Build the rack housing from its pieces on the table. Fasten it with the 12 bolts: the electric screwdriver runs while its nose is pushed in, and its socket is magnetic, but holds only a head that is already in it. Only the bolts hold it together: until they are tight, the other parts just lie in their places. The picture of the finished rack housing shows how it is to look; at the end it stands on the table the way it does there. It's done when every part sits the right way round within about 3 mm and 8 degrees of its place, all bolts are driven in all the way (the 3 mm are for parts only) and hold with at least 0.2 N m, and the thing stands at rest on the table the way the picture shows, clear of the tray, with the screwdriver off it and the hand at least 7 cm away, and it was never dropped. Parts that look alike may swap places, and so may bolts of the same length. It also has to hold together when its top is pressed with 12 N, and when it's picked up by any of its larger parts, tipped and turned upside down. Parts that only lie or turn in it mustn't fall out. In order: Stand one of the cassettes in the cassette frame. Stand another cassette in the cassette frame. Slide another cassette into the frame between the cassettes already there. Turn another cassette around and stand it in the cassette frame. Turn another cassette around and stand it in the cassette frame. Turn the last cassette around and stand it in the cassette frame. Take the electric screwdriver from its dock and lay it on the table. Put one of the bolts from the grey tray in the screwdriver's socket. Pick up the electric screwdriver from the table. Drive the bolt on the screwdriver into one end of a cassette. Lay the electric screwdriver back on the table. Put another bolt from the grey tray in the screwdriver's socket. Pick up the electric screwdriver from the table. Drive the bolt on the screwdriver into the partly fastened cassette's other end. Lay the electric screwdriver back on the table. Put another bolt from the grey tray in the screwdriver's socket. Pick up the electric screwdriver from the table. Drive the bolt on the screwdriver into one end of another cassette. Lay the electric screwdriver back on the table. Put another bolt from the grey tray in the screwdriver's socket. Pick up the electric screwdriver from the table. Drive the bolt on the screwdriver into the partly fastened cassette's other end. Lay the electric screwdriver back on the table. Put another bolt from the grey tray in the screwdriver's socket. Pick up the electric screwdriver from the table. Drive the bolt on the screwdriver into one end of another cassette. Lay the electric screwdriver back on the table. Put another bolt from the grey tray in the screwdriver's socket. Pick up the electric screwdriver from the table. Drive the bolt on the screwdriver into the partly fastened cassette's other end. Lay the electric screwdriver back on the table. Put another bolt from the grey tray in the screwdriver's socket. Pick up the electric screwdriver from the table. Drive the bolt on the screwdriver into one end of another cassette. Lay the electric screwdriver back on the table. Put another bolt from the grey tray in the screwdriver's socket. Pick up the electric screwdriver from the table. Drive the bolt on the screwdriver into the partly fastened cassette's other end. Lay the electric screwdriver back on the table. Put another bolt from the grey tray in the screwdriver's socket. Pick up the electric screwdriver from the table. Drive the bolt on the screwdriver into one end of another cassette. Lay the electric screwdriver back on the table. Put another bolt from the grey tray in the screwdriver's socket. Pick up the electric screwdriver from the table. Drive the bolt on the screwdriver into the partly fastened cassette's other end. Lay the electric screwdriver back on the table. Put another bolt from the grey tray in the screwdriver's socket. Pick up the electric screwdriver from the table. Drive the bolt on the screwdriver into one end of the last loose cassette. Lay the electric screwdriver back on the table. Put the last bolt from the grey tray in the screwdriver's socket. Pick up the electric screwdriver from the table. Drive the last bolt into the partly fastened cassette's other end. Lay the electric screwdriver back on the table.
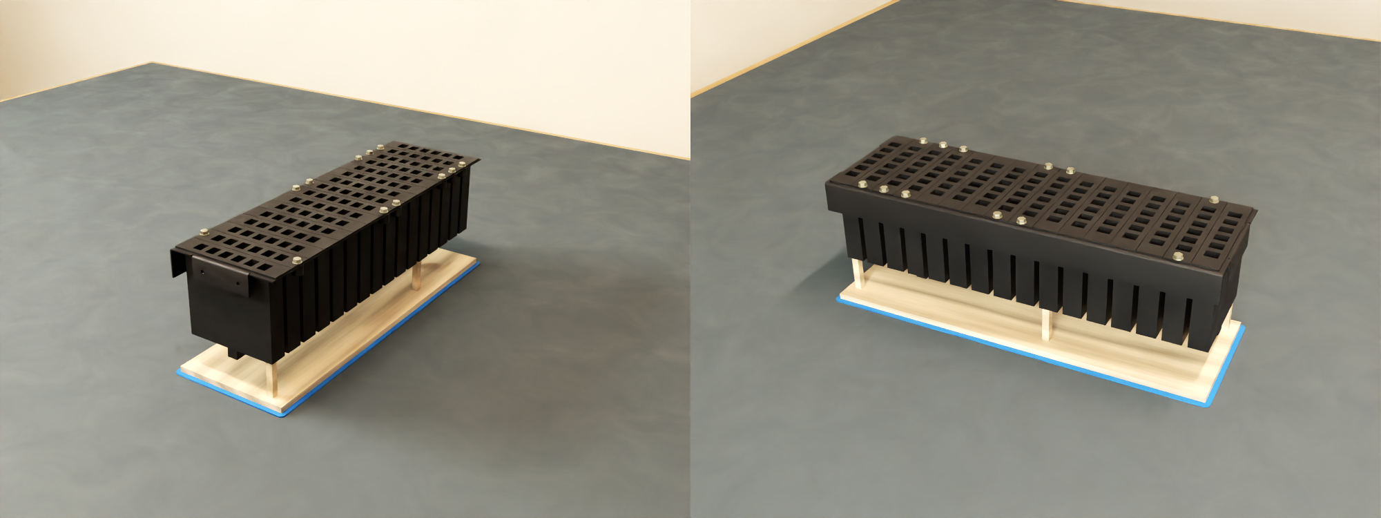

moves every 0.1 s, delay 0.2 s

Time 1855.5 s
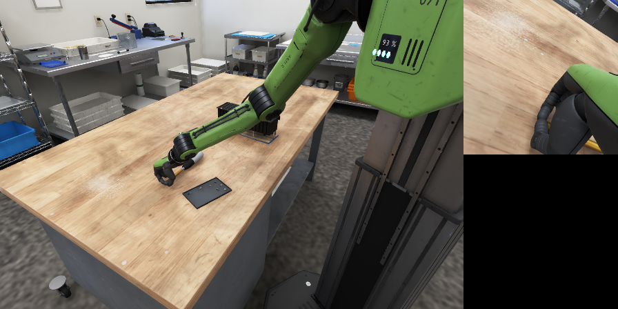C533 R436652437494600495421498561000t517538606i519551608m506545564r490542557e525571434

R503500500501499499500
hold
R502500500500500501500
R503499500499501502500
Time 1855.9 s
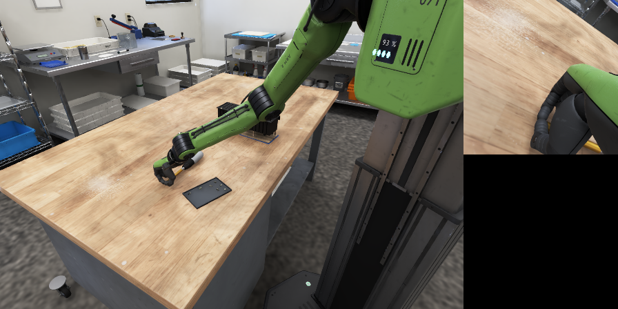C533 R437652437497600498420499560000t518538606i519551608m506545564r490542557e525571434

R503499500498501502500
hold
R502500500499501502500
R502500499498501502500
